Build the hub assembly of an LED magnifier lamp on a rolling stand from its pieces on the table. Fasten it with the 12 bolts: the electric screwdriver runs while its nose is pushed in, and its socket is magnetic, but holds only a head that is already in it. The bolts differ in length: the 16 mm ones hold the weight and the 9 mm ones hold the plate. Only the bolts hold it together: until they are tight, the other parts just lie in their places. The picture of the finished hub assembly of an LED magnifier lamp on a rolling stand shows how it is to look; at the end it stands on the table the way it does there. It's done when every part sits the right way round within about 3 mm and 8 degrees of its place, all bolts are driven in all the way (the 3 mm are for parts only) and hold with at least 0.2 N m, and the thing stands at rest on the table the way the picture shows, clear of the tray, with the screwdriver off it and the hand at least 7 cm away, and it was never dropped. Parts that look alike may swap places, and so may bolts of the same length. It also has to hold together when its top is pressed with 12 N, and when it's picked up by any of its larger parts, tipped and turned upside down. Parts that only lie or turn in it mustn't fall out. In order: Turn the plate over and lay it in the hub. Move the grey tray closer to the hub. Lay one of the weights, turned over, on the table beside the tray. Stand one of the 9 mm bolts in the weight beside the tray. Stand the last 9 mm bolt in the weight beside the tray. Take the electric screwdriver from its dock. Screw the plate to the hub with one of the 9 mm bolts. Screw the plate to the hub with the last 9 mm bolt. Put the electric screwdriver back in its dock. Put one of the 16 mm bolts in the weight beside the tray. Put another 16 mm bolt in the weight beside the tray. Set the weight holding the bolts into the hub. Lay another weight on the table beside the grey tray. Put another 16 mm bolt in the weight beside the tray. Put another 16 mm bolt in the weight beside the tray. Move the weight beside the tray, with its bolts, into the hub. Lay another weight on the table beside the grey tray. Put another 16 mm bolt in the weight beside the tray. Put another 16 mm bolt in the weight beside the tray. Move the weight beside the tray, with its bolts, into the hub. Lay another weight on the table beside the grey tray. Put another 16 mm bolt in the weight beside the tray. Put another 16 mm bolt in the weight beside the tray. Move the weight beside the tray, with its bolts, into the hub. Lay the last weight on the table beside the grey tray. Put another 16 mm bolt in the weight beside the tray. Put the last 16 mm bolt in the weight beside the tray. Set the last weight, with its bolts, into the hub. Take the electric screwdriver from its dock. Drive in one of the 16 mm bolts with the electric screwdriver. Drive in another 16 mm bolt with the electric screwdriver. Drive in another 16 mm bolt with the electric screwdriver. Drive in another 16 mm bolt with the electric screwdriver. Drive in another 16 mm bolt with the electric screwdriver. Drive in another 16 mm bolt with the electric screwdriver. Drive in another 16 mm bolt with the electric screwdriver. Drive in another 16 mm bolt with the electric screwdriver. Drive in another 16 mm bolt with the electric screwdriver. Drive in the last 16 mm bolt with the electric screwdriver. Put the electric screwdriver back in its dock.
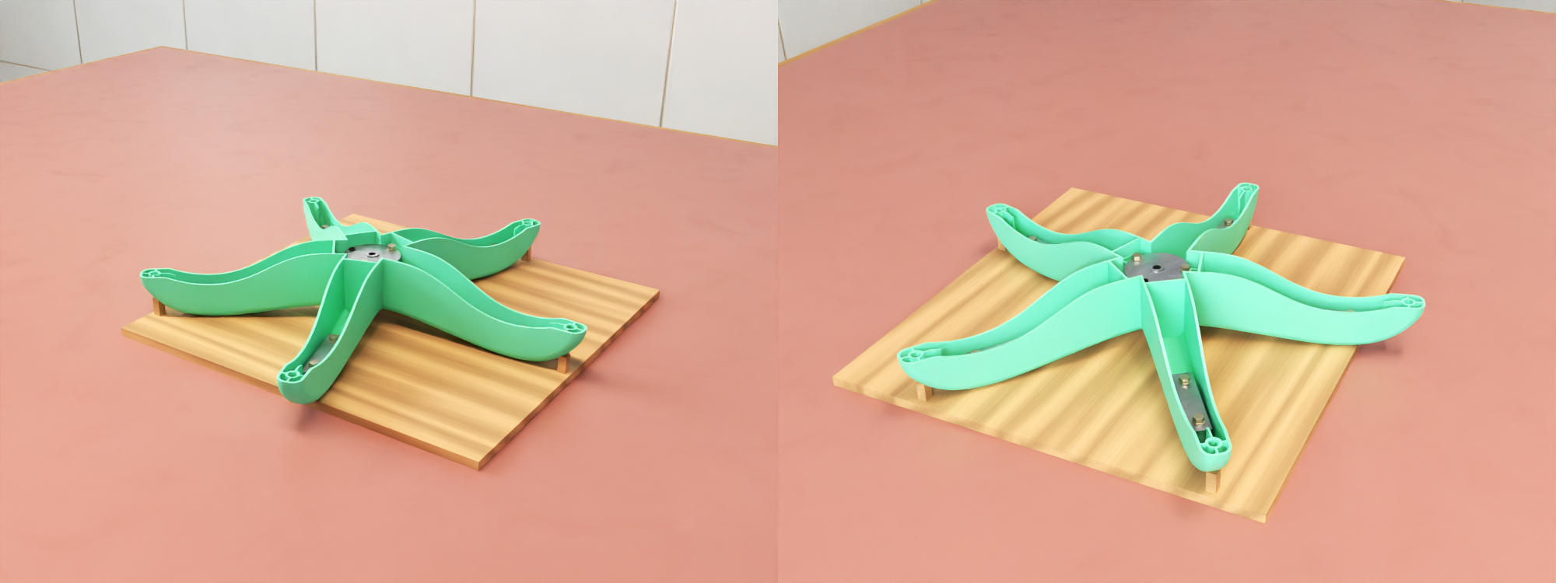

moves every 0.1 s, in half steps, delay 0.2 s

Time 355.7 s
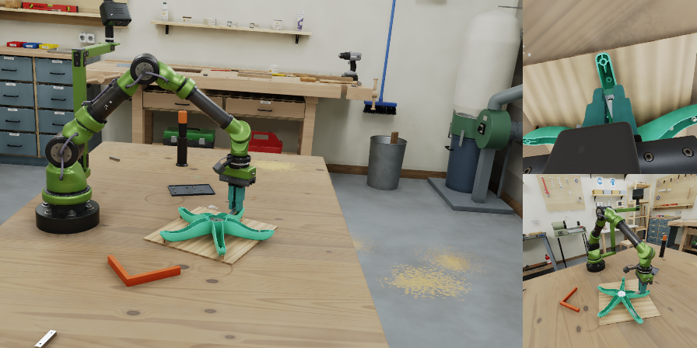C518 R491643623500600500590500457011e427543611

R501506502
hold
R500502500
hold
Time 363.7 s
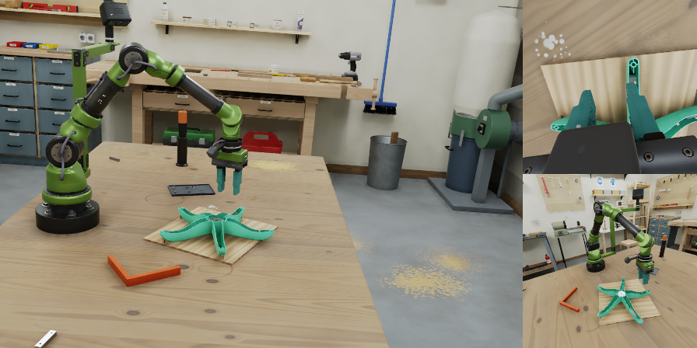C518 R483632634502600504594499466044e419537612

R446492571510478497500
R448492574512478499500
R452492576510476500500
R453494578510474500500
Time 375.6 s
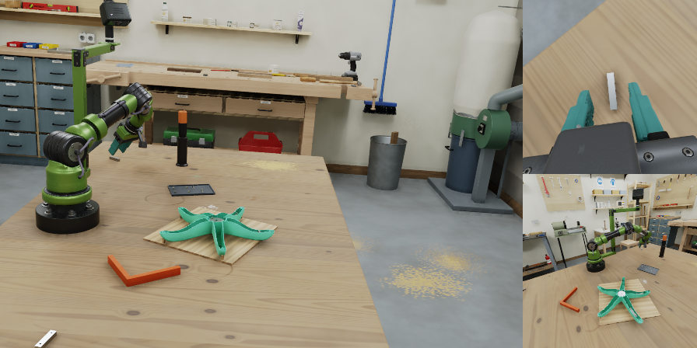C518 R367645763448579532551500586044e408573672

R488514507491504484500e473510518
R484518509486504478500e477530522
R485522506487504480500e490550520
R493520508491506484500e499552516
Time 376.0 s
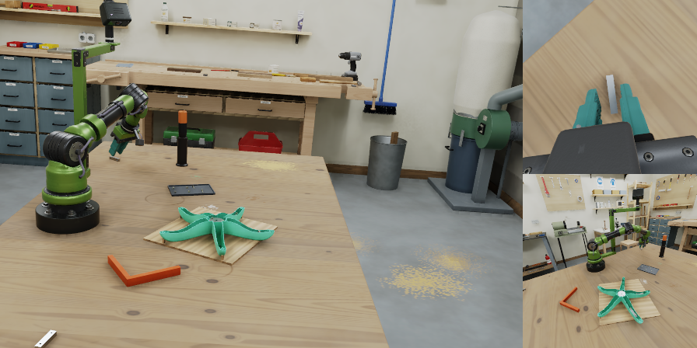C518 R365647764458587527554500584026e403577675

R500516507496506491500
R502514503e501520504
R501510502
hold
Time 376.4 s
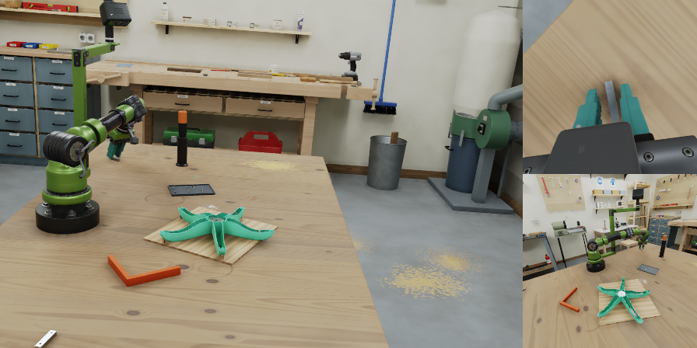C518 R364651765465591524557500583026e403584677

R500502500
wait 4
R500500500500500500474
hold
hold
hold
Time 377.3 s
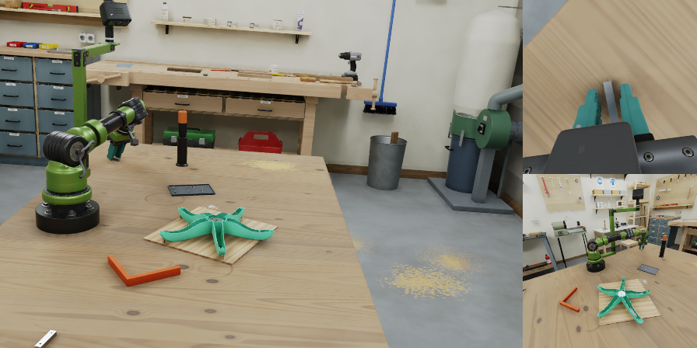C518 R364652765465591524556499583026e403585677

hold
hold
hold
hold
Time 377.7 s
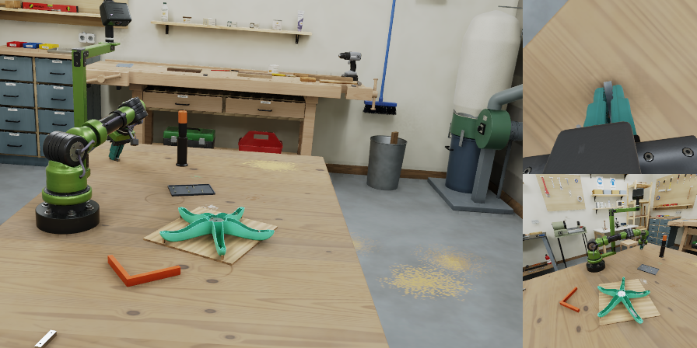C518 R364652765465591524556500583009e403585677

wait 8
R500498500
R500494500
R502486499
R505476496
R512468493500504500500
R525466486500510500500
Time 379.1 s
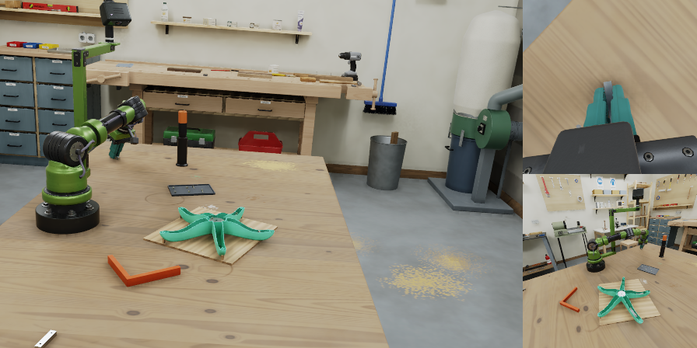C518 R364650765466591524557499582009e403585677

R540468477498516501500
R558472467498522501500e553462458
R569478458499526498500
R574482455499530498500
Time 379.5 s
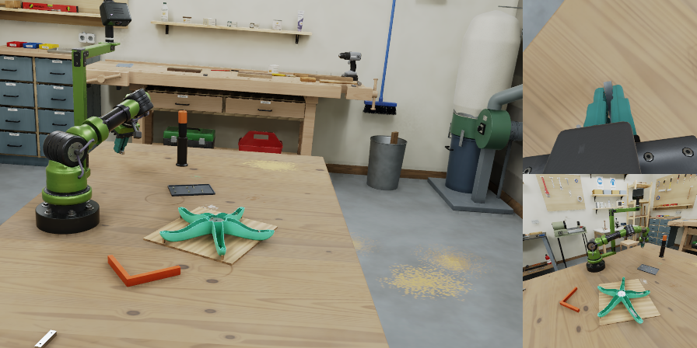C518 R371643761468591527564500577009e409578673

R574486452500532500500
R574486449500532500500e545462436
R573488448498532501500
R569490446498532501500
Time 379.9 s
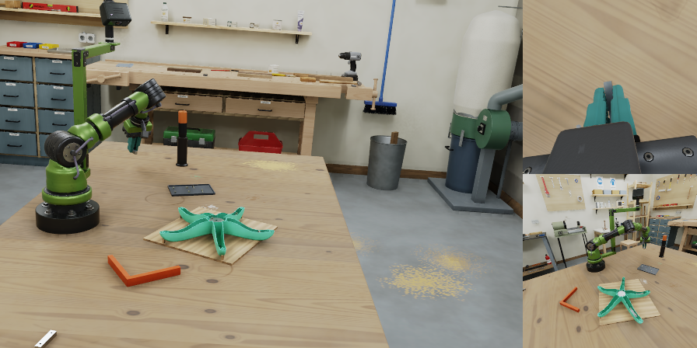C518 R388639751476591534580499559009e420568660

R568492441500532500500
R567492440500534500500
R567494440497534500500
R564496439497536500500
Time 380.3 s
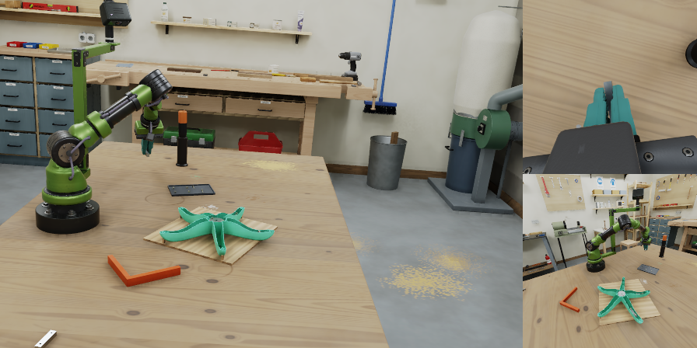C518 R405636736486590540594500534009e428556642

R563496438500536500500
R562496436500538500500
R561496434500538500500
R561498434500540500500
